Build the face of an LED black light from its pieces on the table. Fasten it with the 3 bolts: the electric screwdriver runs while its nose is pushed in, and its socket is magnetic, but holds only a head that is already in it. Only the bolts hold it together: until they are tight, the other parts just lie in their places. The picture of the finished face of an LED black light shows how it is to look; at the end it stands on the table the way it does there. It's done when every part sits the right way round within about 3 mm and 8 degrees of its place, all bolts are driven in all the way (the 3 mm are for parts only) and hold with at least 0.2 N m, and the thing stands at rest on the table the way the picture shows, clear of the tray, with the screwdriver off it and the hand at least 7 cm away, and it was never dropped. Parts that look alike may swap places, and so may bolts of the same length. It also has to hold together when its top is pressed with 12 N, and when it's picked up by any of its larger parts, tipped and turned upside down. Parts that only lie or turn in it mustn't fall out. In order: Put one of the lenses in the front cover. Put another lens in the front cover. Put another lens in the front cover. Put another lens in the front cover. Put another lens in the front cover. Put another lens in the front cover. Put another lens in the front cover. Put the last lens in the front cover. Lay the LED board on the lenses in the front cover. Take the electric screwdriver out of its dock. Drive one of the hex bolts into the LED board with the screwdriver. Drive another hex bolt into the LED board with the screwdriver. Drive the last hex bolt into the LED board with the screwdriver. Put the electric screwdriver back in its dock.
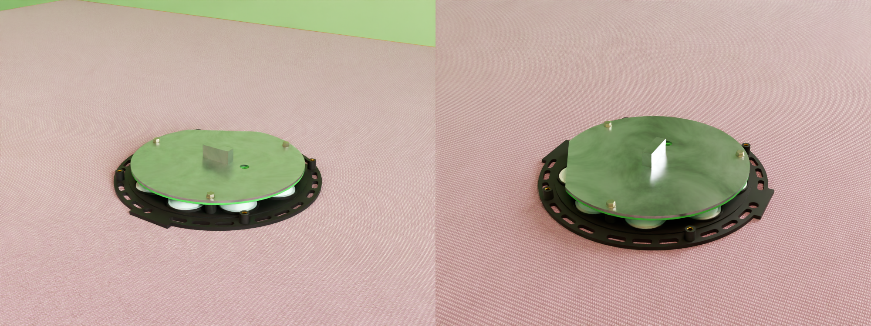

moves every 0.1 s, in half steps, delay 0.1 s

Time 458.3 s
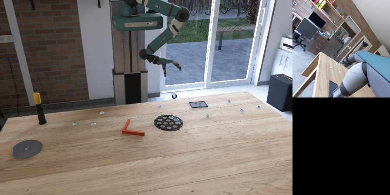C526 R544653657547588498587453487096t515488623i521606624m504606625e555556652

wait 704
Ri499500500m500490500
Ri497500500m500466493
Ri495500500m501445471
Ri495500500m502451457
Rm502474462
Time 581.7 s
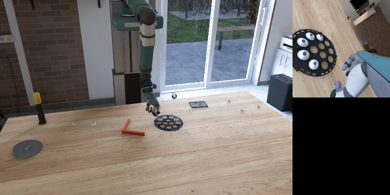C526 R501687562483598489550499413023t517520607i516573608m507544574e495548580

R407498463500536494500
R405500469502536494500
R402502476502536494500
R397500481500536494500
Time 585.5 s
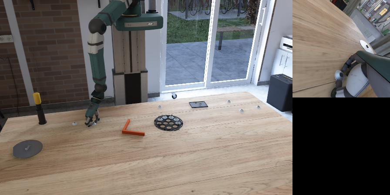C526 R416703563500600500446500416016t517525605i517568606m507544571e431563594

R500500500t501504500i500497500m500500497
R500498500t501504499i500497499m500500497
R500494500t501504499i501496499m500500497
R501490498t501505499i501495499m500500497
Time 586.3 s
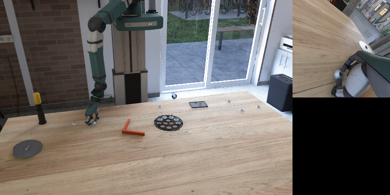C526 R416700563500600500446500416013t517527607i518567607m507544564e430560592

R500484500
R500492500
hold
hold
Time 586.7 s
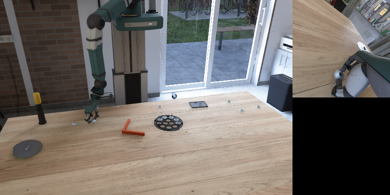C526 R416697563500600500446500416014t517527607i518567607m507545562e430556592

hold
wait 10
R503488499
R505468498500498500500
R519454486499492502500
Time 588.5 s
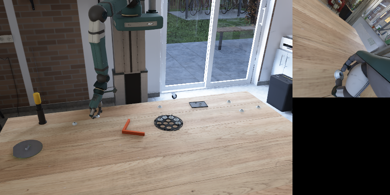C526 R429686555497600501462500407014t517527607i518567607m507545562e438545584

R598498457501464507500
R601500460500466506500
R604502464500466506500
R607502467500466506500
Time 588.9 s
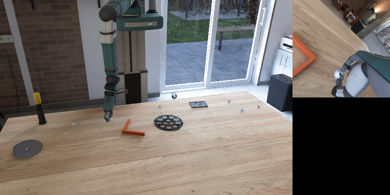C526 R449686546491600500488499401014t517527607i518567607m507545562e454545578

R609500472500466506500
R609500479500466506500
R609502483500466506500
R610500490500466506500
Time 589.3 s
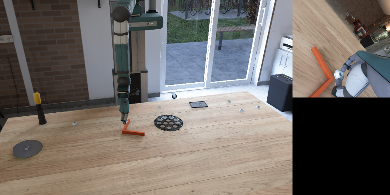C526 R469686542487599497511499401014t517527607i518566607m507545562e467545577

R612498497498466506500
R612498502498466506500
R614500509498466506500
R614500513498466506500
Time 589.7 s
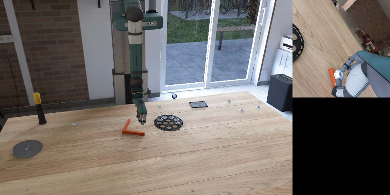C526 R495686541483598492540499408014t517527607i518566607m507545562e487546577

R612502517498466506500
R612502523496466505500
R609502531496466505500
R595516531497470503500
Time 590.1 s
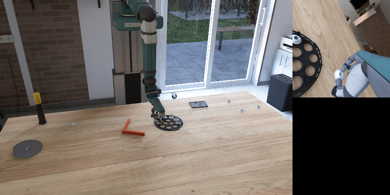C526 R518686545482597484562499422014t517527607i518566607m507545562e503547582

R580538527498476504500
R555550519499484502500
R528548512498492499500
R510538506
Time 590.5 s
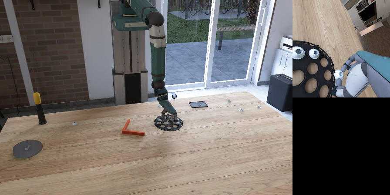C526 R529694549482597481571500430014t517527607i518566607m507545562e510554586

R502528505
R501518503500500500500
hold
hold
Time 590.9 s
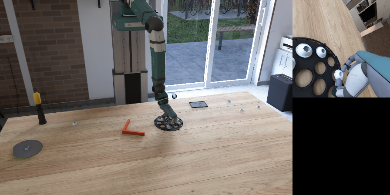C526 R530699549482597481572499430013t517527607i518566607m507545562e510561589

Rt500506498
hold
hold
Rt500506497
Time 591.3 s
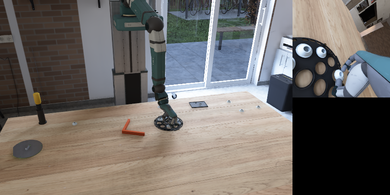C526 R530699549482597481572499430013t517527607i518566607m507545562e510561589

hold
hold
hold
R499502502
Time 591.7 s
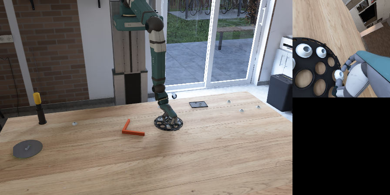C526 R530699549482597481572499430013t516527606i518566607m507545562e510561589

R499506502
R499506502
R501504503
R503502503
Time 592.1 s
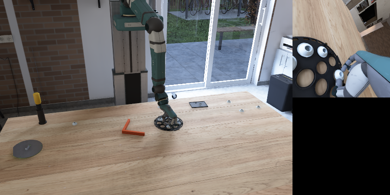C526 R530700550483597481572499430013t516527606i518566607m507545562e510562589

R503504503
R501504503502500501500
hold
hold
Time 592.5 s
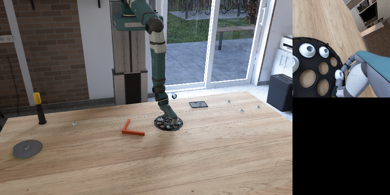C526 R530701550482597481572500430013t516527606i518566608m507545562e510562590

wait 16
Rt501506498
hold
hold
Rt501505498
Rt500502499i500498499
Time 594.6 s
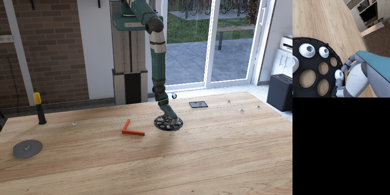C526 R530701550482597482572500430013t516527607i518566607m507545562e510562590

Rt500499500i500501500
Rt500497500i500503500
hold
Rm500499504
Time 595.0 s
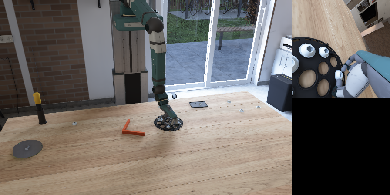C526 R530701550482597482572500430015t516526606i518567607m507545562e510562590

Rm500499506
R499484502m500500507
R499464502t500498500i499502500m500500506
R487444495500504500500t500496500i499504500m500500505
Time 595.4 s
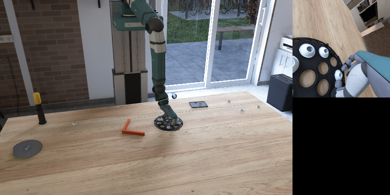C526 R530700550482597482572500430017t516524607i518569608m507544568e510561589

R468434484501510498500m500499504
R443448470502518496500
R419474460503526497500
R403492457504530495500
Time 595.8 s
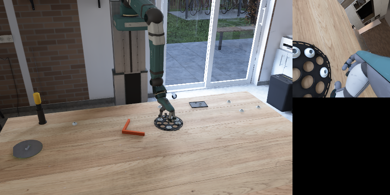C526 R522687546482597484564499424023t516521607i517573608m507543574e504548582

R397498461504532495500
R393500466502532494500
R391500469502532496500
R389502475502532496500
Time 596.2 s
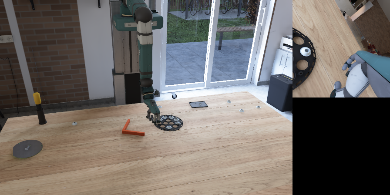C526 R503687539483598490547499412023t516521607i517573608m507543574e493547579

R387502481502532496500
R384500486502532496500
R384500488502532496500
R382500492500534496500
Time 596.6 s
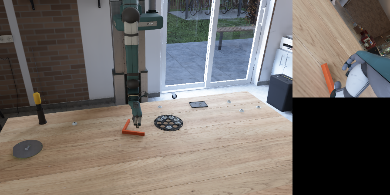C526 R480687535485599495524499403023t516521607i517573608m507543574e477548577

R383500499500532496500
R385500506500532496500
R385500510500532496500
R388500518500532496500
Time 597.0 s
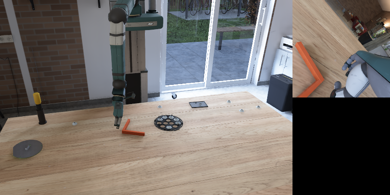C526 R453687535489599499496499400023t516521607i517573608m507543574e456548578

R390500525500532496500
R390498530500532496500
R390496534500532496500
R393498537500530496500
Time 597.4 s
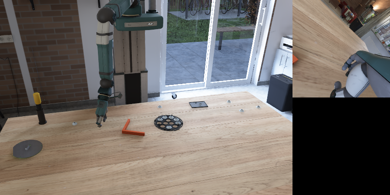C526 R430687540493600501472499404023t516521607i517573608m507543574e441548583

R395502543500530496500
R398502551500532496500
R401500556497532497500
R402502558497530497500
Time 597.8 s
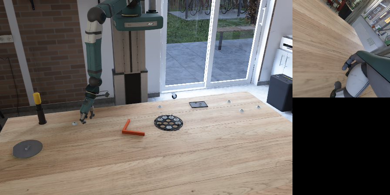C526 R411687548497600502453500412023t516521607i517573608m507543574e431548588

R403506559499530497500
R419524553499526497500
R441548547499520497500
R464556533498512499500
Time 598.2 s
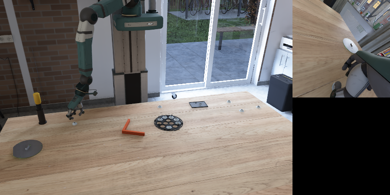C526 R392689560500600501435500424023t516521607i517573608m507543574e419551597

R485548515500506500500
R496530505
hold
hold
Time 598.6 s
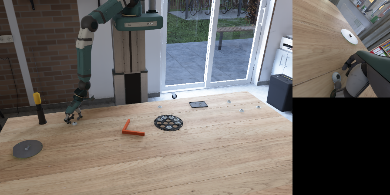C526 R387700564501600500431501428023t516521607i517573608m507543574e418561603

R497500501
hold
R500500500
hold
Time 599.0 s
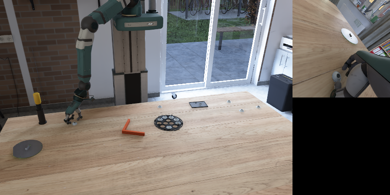C526 R387700564501600500431501428023t516521607i517573608m507543574e418561603

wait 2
R500504500
R499512497
R499518497499498502500
R501518498
R501514498
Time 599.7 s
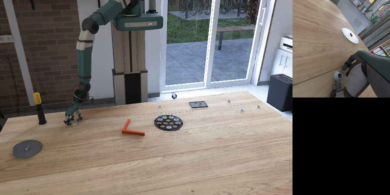C526 R387702564500600500431500428023t516521607i517573608m507543574e419565604

hold
Rt500502500i500498501
Ri500498500
Rt500505499i500496499m500500498
Rt501506499i501495499m500500497
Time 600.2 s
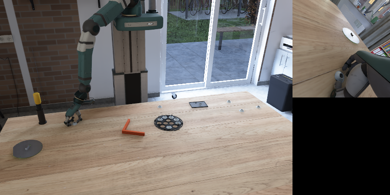C526 R387703563500600500431500428021t516521606i517572607m507543574e420566604

Rt501506499m500500497
Rt501505500i500497500m500500497
Ri500497500m500500497
R500500500t500503500m500500497
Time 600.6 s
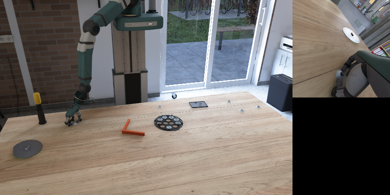C526 R387703564500600500431500427014t517527605i517567606m507543569e420566604

R499498502t501504499i501496499m500500497
R500494500t501505499i501495499m500500497
R500488500m500500497
R500484500m500500497
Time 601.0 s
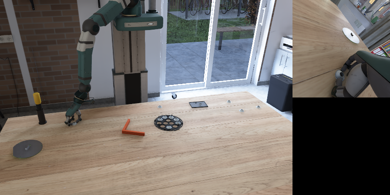C526 R387702564500600500431500427013t517527606i518567607m507543566e419564603

R500480500t500506498m500501498
R498478499i500495498
R498482499m500501499
R498488499i501494498m500501499
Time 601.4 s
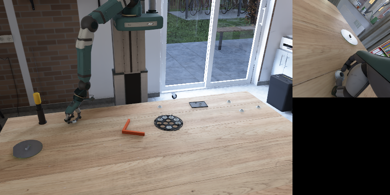C526 R387698564500600500431500427014t517527606i517567607m507544563e418561602

hold
R500498500
hold
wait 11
R501492498
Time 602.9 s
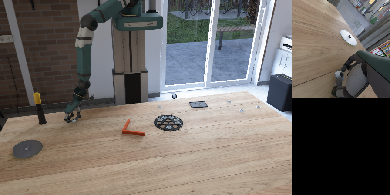C526 R387697564500600500431500427014t517527606i517567607m507545563e418559602

R503474497
R515458491500496500500
R536450476502488501500
R558456461504480502500
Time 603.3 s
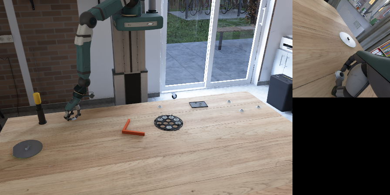C526 R389691562500600500433500426014t517527606i517567607m507545563e418550598

R574478449503474503500
R585496442503472503500
R591500443501472503500
R594498446500470504500
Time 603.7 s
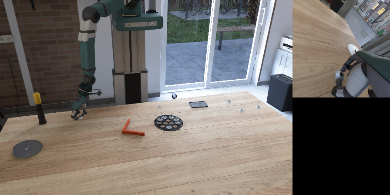C526 R405686551497600502448500414014t517527606i517567607m507545563e428547590

R599498451500470504500
R602498454501470503500
R601498460501470503500
R604498465500470504500
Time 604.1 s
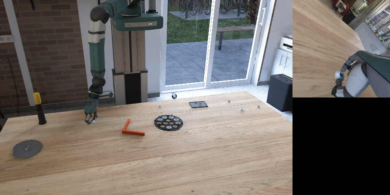C526 R425686541493600502469499405014t517527606i517567607m507545563e442547583

R605500468500470504500
R607500473500470504500
R611498484500470504500
R611498488500470504500t500506498
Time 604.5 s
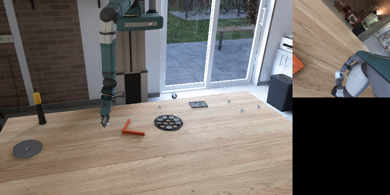C526 R447686535489599500492499400014t517527606i517567607m507545563e456546578

R612500486498470504500
R612502491498470504500
R611502499500470504500
R608500506500470504500
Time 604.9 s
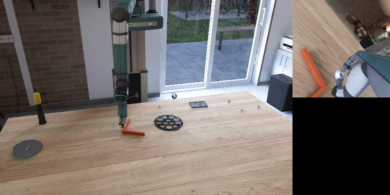C526 R470686533486599497515499401014t517527607i517567607m507545563e472547576

R609498509498470504500
R609498513498470504500
R610500518498470504500
R607500523498470504500
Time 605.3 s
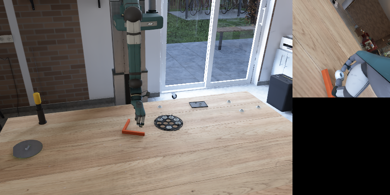C526 R492686535483598492537499407014t517527607i517567607m507545563e487546578

R603500528498470504500
R602498532498470504500
R600500536497470503500
R600502542497470503500
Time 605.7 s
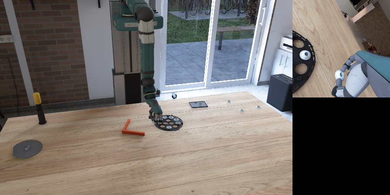C526 R511686540482598488555500416014t517527607i517567607m507545563e498546580

R599502548498470504500
R591514547498472504500
R576536541497476501500
R556550532497484501500
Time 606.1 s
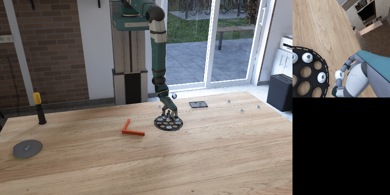C526 R533688550482597481573500432014t517527607i517567607m507545563e514550588

R531550519500492500500
R511540509
R505530504
R504520502
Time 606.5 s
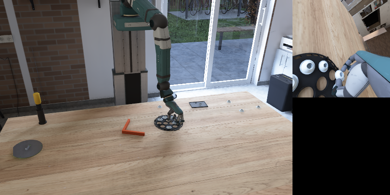C526 R539697553483597480577500436014t517527607i518567607m507545563e515558591

R502508501
hold
hold
R500500500
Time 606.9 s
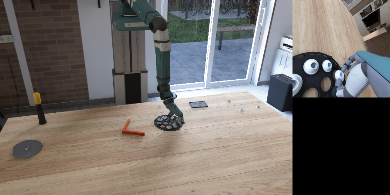C526 R539700553484597480577500436014t517527607i518567607m507545563e515561592

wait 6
R502504501
R504506502498498499500
R505506504
hold
